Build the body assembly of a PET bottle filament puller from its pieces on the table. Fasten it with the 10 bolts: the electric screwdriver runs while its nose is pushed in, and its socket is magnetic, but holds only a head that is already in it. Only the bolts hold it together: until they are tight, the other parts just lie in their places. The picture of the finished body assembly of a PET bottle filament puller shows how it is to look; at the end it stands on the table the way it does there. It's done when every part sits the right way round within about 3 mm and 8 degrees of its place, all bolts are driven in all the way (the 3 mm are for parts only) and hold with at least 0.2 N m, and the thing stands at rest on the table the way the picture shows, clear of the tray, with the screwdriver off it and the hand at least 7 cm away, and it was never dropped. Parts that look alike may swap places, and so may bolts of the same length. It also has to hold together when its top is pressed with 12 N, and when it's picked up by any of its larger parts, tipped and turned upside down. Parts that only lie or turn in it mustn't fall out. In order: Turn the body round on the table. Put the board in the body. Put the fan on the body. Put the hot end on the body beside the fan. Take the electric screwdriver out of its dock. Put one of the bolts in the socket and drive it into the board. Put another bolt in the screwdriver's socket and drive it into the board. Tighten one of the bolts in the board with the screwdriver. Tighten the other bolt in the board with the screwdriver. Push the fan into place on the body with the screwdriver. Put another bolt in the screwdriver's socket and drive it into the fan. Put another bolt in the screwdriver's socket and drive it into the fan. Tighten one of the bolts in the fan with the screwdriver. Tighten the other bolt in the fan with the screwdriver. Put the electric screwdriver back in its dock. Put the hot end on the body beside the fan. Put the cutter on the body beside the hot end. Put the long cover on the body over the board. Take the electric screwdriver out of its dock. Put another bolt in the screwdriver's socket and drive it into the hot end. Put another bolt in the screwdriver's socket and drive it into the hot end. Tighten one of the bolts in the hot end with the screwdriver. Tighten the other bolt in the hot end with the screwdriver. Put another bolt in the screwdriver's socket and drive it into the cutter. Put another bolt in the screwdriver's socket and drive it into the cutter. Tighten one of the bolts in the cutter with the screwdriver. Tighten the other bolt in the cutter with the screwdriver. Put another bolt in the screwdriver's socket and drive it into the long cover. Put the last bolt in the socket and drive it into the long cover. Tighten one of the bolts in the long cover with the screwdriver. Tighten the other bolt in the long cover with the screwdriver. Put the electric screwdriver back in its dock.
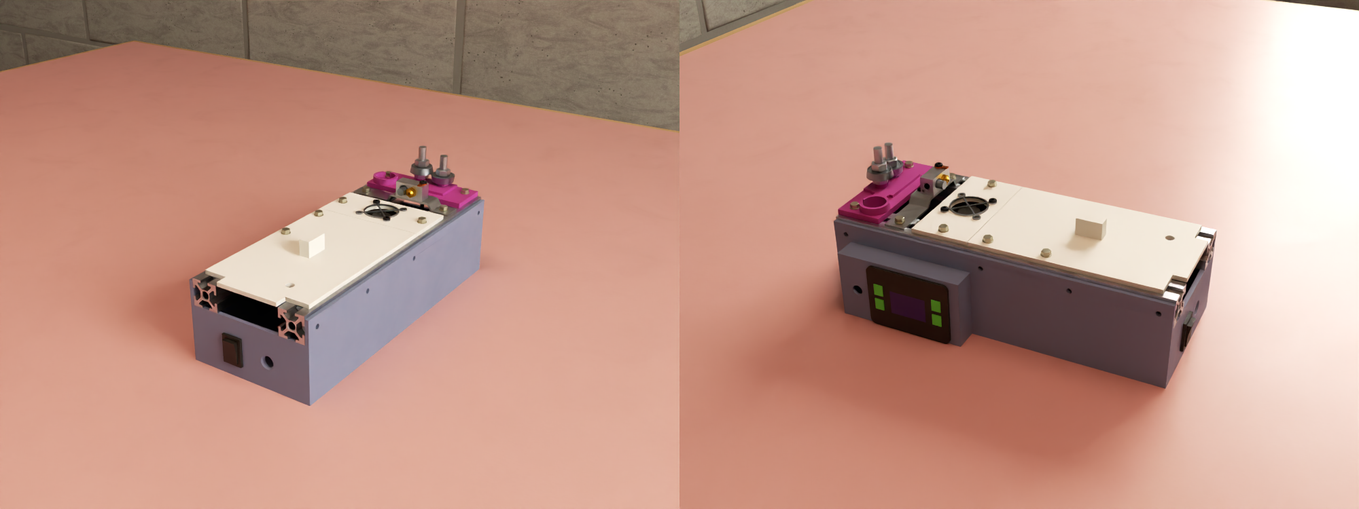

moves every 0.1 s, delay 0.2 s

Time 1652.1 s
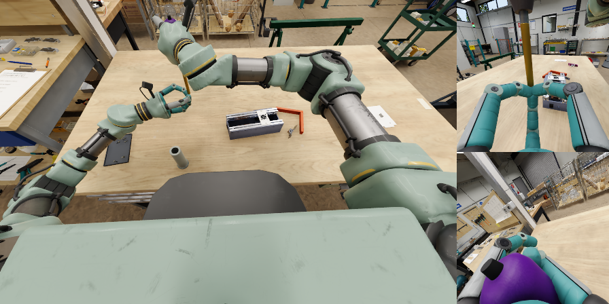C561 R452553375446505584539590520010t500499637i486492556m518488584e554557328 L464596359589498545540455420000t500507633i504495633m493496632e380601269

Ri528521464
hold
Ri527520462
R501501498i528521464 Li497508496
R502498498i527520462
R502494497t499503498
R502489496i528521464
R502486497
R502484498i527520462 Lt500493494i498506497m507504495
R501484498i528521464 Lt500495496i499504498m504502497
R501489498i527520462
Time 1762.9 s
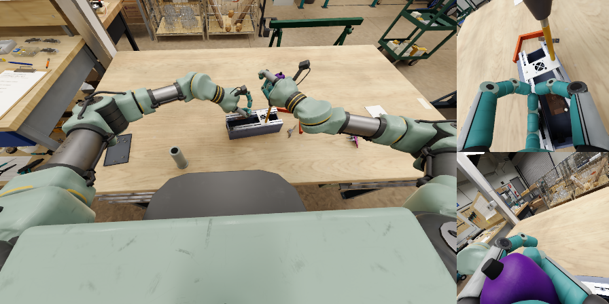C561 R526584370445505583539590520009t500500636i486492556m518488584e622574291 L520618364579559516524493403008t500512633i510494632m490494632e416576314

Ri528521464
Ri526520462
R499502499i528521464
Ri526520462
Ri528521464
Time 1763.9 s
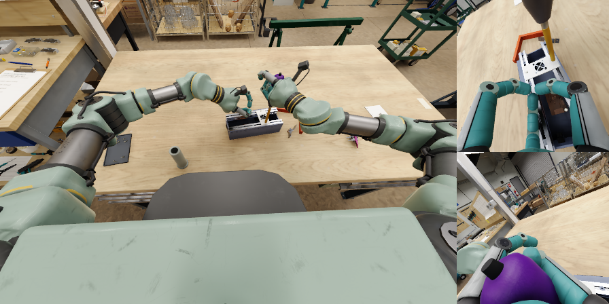C561 R526585370445505583539590520009t500500636i486492556m518488584e622574291 L520618364579559516524493403008t500512633i510494632m490494632e416576314

Rt499501500i528521464
Ri527520462
Ri528521464
Ri527520462
R499502498i528521464
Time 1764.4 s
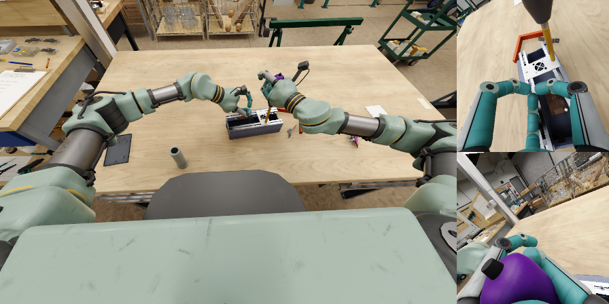C561 R526585370445505583539590520010t500499637i486492556m518488584e622574291 L520618364579559516524493403008t500512633i510494632m490494632e416576314

Ri527520462
R499502499i528521464
Rt499503499i527520462
Ri528521464
Ri527520462
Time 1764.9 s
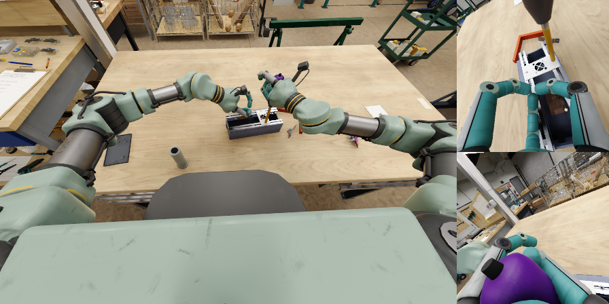C561 R526585370445505583539590520010t500499637i486492556m518488584e622574291 L520618364579559515524493403008t500512633i510494632m490494632e416576314

Rt499503498i528521464
R500502499i527520462
Ri528521464
Ri526520462
R499502498i528521464
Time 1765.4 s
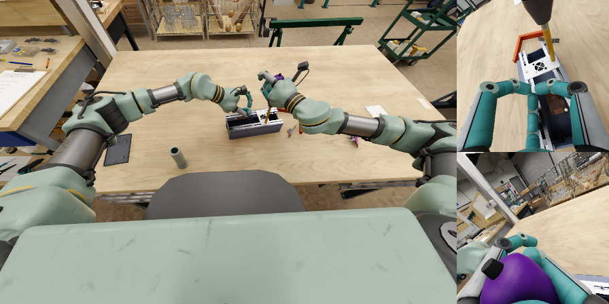C561 R526586370445505583539590520009t500500636i486492556m518488584e622574291 L520618364579559515524493403008t500512633i510494632m490494632e416576314

Ri527520462
Ri528521464
Ri527520462
Ri528521464
Rt499502499i527520462
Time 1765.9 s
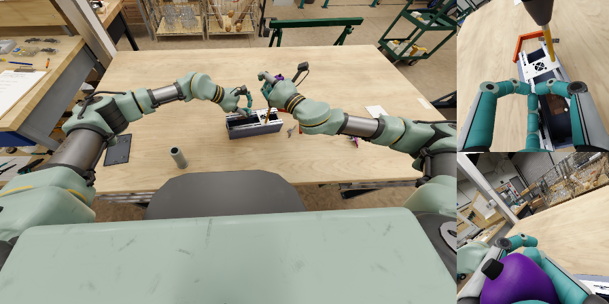C561 R526586370445505583539590520009t500500636i486492556m518488584e622574291 L520618364579559515524493403008t500512633i510494632m490494632e416576314

Ri528521464
Ri527520462
Ri528521464
Ri527520462
Ri528521464
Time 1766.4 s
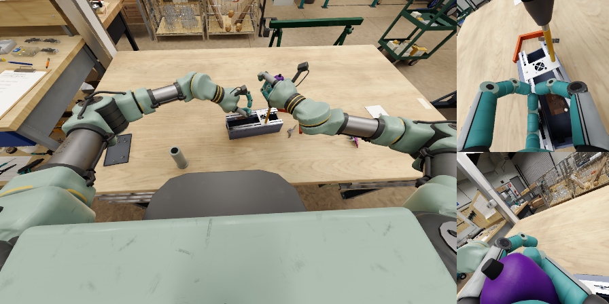C561 R526586370445505583539590521009t500500636i486492556m518488584e622574291 L520618364579559515524493403008t500512633i510494632m490494632e416576314

Rt499501499i527520462
Ri528521464
Ri527520462
Ri528521464
Ri527520462
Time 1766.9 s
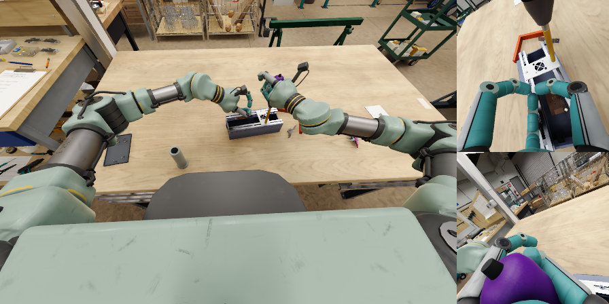C561 R526586370445505583539590520010t500499636i486492556m518488584e622574291 L520618364579559516524493403008t500512633i510494632m490494632e416576314

Ri528521464
Rt499502500i527520462
Ri528521464
Ri527520462
Rt499503499i528521464
Ri527520462
Ri528521464
Ri527520462
Ri528521464
Rt499503498i527520462
Ri528521464
Ri527520462
Ri528521464
Ri527520462
Ri528521464
Ri527520462
Ri528521464
Ri527520462
Ri528521464
R499499498501498501500i527520462
R498499497501497501500i528521464
R498498497501496501500i527520462
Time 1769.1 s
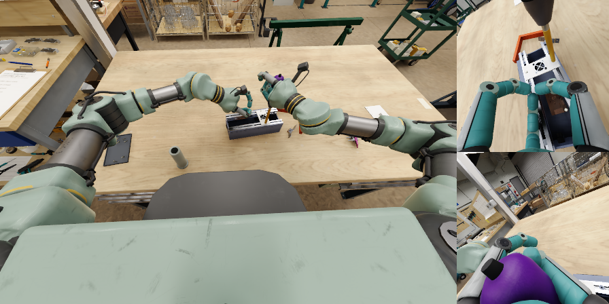C561 R526586370445505583539590520009t500500636i486492556m518488584e622574291 L520618364579559515524493403008t500512633i510494632m490494632e416576314

R499495497i528521464
R500489496i527520462
R500487496501499500500i528521464
Rt499502499i527520462
R499494498i528521464
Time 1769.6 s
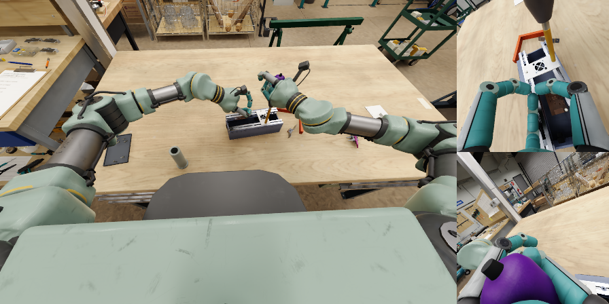C561 R526585369442504581538590522009t500500636i486492556m518488584e623573290 L520618364579559515524493403008t500512633i510494632m490494632e416576314

Ri527520462
Ri528521464
Ri526520462
Rt499502500i528521464
Ri526520462
Ri528521464
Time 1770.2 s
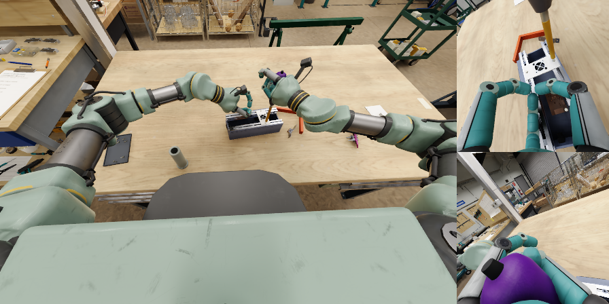C561 R526582368441504581538590523010t500499637i486492556m518488584e623572290 L520618364579559515524493403008t500512633i510494632m490494632e416576314

Ri526521462
Ri528521464
Ri526521462
Ri528521464
Ri526521462
Rt499503498i528521464
Ri526521462
Ri528521464
Ri526521462
Ri528521464
Ri526521462
Ri528521464
Ri526521462
Rt499502499i528521464
Ri526521462
Ri528521464
Ri526521462
Ri528521464
Ri526520462
Ri528521464
Ri526520462
Ri528521464
Ri526520462
Rt499501499i528521464
Ri526521462
Ri528521464
Ri526521462
Ri528521464
Ri526520462
Rt499502499i528521464
Ri526520462
Ri528521464
Ri526520462
Rt499503499i528521464
Ri526520462
Ri528521464
Ri526520462
Ri528521464
Ri526520462
Ri528521464
Ri526520462
Ri528521464
Ri526520462
Ri528521464
Ri526520462
Ri528521464
Ri526520462
Ri528521464
Rt499502499i526520462
Ri528521464
Ri526520462
Ri528521464
Ri526520462
Ri528521464
Ri526520462
Ri528521464
Ri526520462
Ri528521464
Rt499501500i526520462
Ri528521464
Ri526520462
Ri528521464
Ri526520462
Ri528521464
Rt499502499i526520462
Ri528521464
Ri526520462
Rt499503499i528521464
Ri526520462
Ri528521464
Rt499503498i526520462
Ri528521464
Ri526520462
Ri528521464
Ri526520462
Rt499502499i528521464
Ri526520462
Ri528521464
Rt499501499i526521462
Ri528521464
Ri526521462
Ri528521464
Ri526520462
Ri528521464
Ri526520462
Ri528521464
Ri526520462
Rt499502500i528521464
Ri526520462
Ri528521464
Ri526520462
Ri528521464
Ri526520462
Ri528521464
Rt499503498i526520462
Ri528521464
Ri526520462
Ri528521464
Ri526520462
Ri528521464
Ri526520462
Ri528521464
Ri526520462
Ri528521464
Ri526520462
Ri528521464
Ri526520462
Ri528521464
Ri526520462
Ri528521464
Ri526520462
Ri528521464
Ri526520462
Ri528521464
Ri526520462
Rt499502500i528521464
Ri526520462
Ri528521464
Ri526520462
Ri528521464
Rt499503498i526520462
Ri528521464
Ri526520462
Ri528521464
Ri526520462
Ri528521464
Ri526520462
Ri528521464
Ri526520462
Ri528521464
Ri526520462
Ri528521464
Ri526520462
Ri528521464
Ri526520462
Ri528521464
Ri526520462
Ri528521464
Ri526520462
Ri528521464
Ri526520462
Ri528521464
Ri526520462
Rt499502499i528521464
R499493498i526520462 L495494497
R499485498i528521464 L489487496
R499475499i526520462 L482478495
R499467499i528521464 L476472494
R499464499i526520462 L471467493
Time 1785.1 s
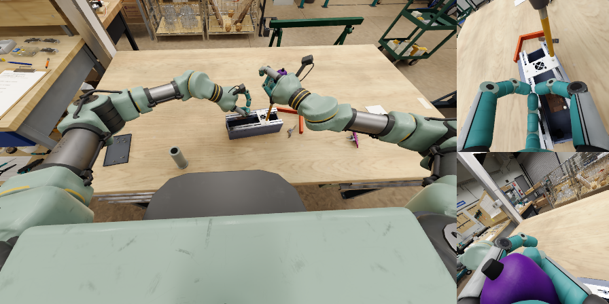C561 R526579368441503581537590524009t500500636i486492556m518488584e623571290 L518615363579559516524493403008t500512633i510494632m490494632e414575314

R499464499i528521464 L467462493
R499470499i526520462 L465460492
R499476499i528521464 L464460492
R499485499i526520462 L467465492e474478489
Ri528521464 L472470493
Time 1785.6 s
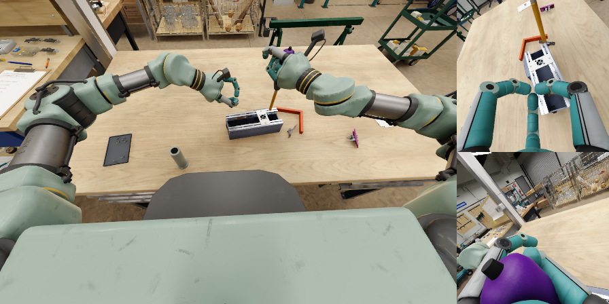C561 R526565368441504581538590524010t500500636i486492556m518488584e625561292 L504600361579559516525493403008t500512633i510494632m490494632e402566311

Ri526520462 L479475495
Ri528521464 L485481496
Ri526520462 L491488497
Ri528521464
Rt499501499i526520462
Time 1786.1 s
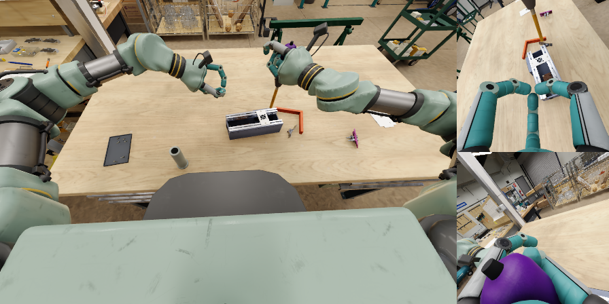C561 R526563369441504581538590523009t500500636i486492556m518488584e625559292 L494589359579559516525493403008t500512633i510494632m490494632e392558306

Ri528521464
Ri526520462
Ri528521464
Ri526520462
Ri528521464
Rt499502500i526520462
Ri528521464
Ri526520462
Rt499503499i528521464
Ri526520462
Ri528521464
Rt499503498i526520462
Ri528521464
Ri526520462
Ri528521464
Ri526520462
Ri528521464
Ri526520462
Ri528521464
Ri526520462
Rt499502499i528521464
Ri526520462
Ri528521464
Ri526520462
Ri528521464
Ri526520462
Rt499501499i528521464
Ri526520462
Ri528521464
Ri526520462
Ri528521464
Ri526520462
Rt499502500i528521464
Ri526520462
Ri528521464 B496506500
Ri526520462 B490518500
Ri528521464 B483531500
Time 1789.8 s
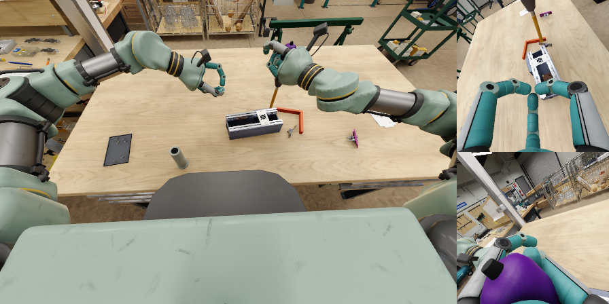C561 R526563368441504581538590523010t500499637i486492556m518488584e625559292 L493588359579559515524493403008t500512633i510494632m490494632e392558306

Ri526520462 B476541500
Rt499503499i528521464 B472548500
Ri526520462 L498498497 B470551500
Rt499503498i528521464 B471550500
Ri526520462 B474544500
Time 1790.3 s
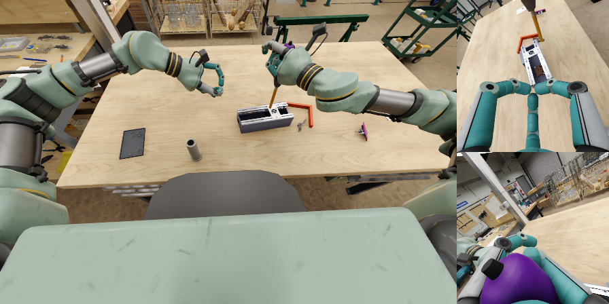C560 R523562370441504581538590524010t500499637i486492556m518488584e622558294 L490587360579559516524493403008t500512633i510494632m490494632e388557306

Ri528521464 B480535500
Ri526520462 B487524500
Ri528521464 B494511500
Ri526520462
Ri528521464
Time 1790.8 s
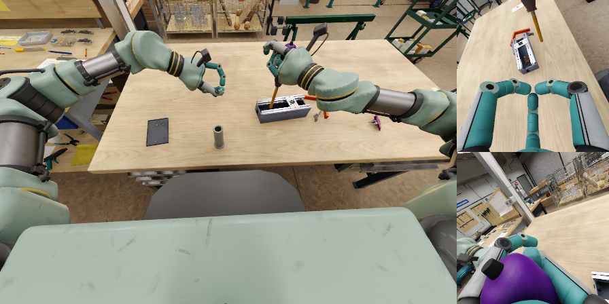C561 R526562371441504581538589524009t500500636i486492556m518488584e626559295 L494588361579559516524493403008t500512633i510494632m490494632e393558309

Ri526520462
Ri528521464
Ri526520462
Rt499501500i528521464
Ri526520462
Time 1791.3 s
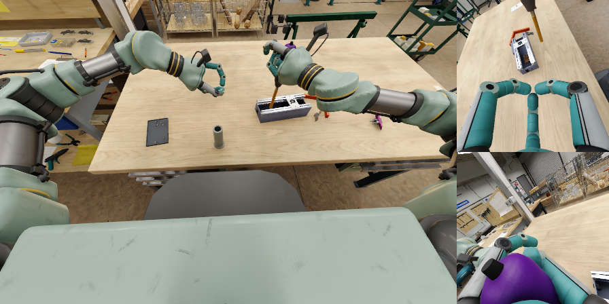C561 R528562372441504581538590523009t500500636i486492556m518488584e626558294 L495587362579559515524493403008t500512633i510494632m490494632e392557309

Ri528521464
Ri526520462
Ri528521464
Ri526520462
Ri528521464
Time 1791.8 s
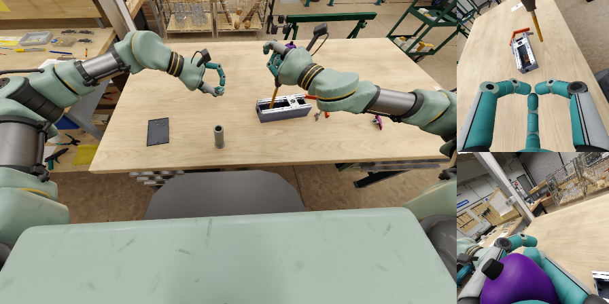C561 R528562372441504581538590523010t500499637i486492556m518488584e626558295 L495587362579559515524493403008t500512633i510494632m490494632e393557309

Ri526520462
Ri528521464
Ri526520462
Ri528521464
Rt499502499i526520462
Ri528521464
Ri526520462
Ri528521464
Ri526520462
Ri528521464
Ri526520462
Rt499503498i528521464
Ri526520462
Ri528521464
Ri526520462
Ri528521464
Ri526520462
Ri528521464
Ri526520462
Rt499502499i528521464
Ri526520462
Ri528521464
Rt499502500i526520462
Ri528521464
Ri526520462
Ri528521464
Ri526520462
Ri528521464
Ri526520462
Ri528521464
Ri526520462
Ri528521464
Rt499502498i526520462
Ri528521464
Ri526520462
Ri528521464
Ri526520462
Ri528521464
Ri526520462
Ri528521464
Ri526520462
Ri528521464
Ri526520462
Rt499502500i528521464
Ri526520462 L494498498500500502500
Ri528521464 L485498498499500505500
Ri526520462 L471498497498500509500
Ri528521464 L458498496497500513500
Ri526520462 L448497495497500516500
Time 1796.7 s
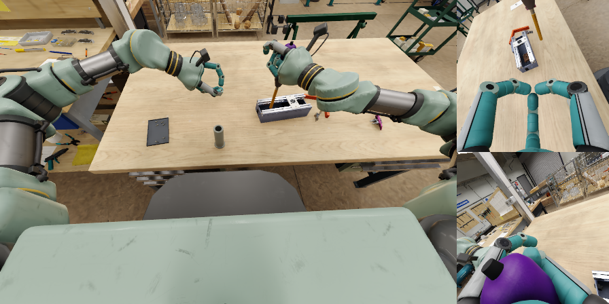C561 R528562372441504581538590523010t500499637i486492556m518488584e626558295 L492587362577562515524493403008t500512633i510494632m490494632e391554308

Ri528521464 L443497495497500518500
Ri526520462 L440497495496500519500
Ri528521464 L440496496496500520500
Ri526520462 L440495495496500520500
Ri528521464 L440495496496500521500
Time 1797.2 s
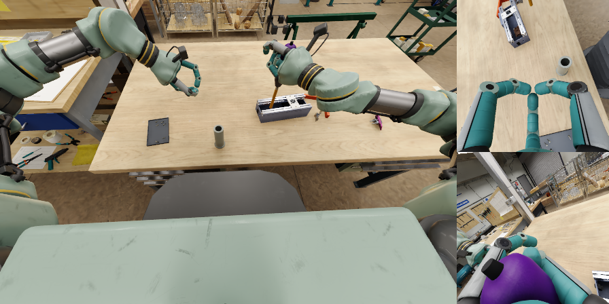C561 R528562372441504581538590523010t500499637i486492556m518488584e627558295 L470587361561578512526495404008t500512633i510494632m490494632e385545303

Rt499503498i526520462 L439496495496500520500
Ri528521464 L439498495496500520500
Ri526520462 L439499495496500520500
Ri528521464 L440499495496500521500
Ri526520462 L443498495496500520500
